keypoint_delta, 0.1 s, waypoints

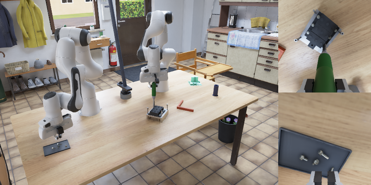R -517 782 1107, -1 100 -1, 68 1 73, 8. L 86 608 1455, 0 100 -3, -99 -1 -16, 30. Camera 845, -1 41 91, 100 3 0

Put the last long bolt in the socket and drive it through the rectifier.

R500500500514499489494499511 L500505500530501506471500497
